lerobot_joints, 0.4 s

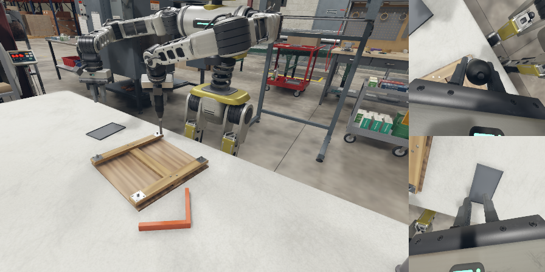R joints 66 65 -77 107 78 -85 6, 410 -311 172, 0 0 -100, 58 -82 0, 24. L joints 87 8 -106 101 102 -57 -48, 285 -94 179, -29 -30 -91, -71 71 0, 36. Torso joints 473. Base. Camera 857 522 481, -73 -49 -48, -58 82 4
{"right_j1.pos": 65.8, "right_j2.pos": 65.2, "right_j3.pos": -76.8, "right_j4.pos": 107.1, "right_j5.pos": 77.8, "right_j6.pos": -84.7, "right_j7.pos": 6.1, "right_grip.pos": 21, "left_j1.pos": 87.0, "left_j2.pos": 8.2, "left_j3.pos": -105.6, "left_j4.pos": 101.2, "left_j5.pos": 102.4, "left_j6.pos": -57.1, "left_j7.pos": -48.4, "left_grip.pos": 32, "t1.pos": 473.0, "forward.pos": 0.0, "left.pos": 0.0, "turn_left.pos": 0.0}

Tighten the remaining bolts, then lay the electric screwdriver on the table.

{"right_j1.pos": 65.8, "right_j2.pos": 65.2, "right_j3.pos": -76.8, "right_j4.pos": 107.0, "right_j5.pos": 77.8, "right_j6.pos": -84.7, "right_j7.pos": 6.0, "right_grip.pos": 21, "left_j1.pos": 86.0, "left_j2.pos": 7.6, "left_j3.pos": -106.1, "left_j4.pos": 100.2, "left_j5.pos": 102.0, "left_j6.pos": -56.9, "left_j7.pos": -48.8, "left_grip.pos": 23, "t1.pos": 472.9, "forward.pos": -0.2, "left.pos": 0.0, "turn_left.pos": 0.0}
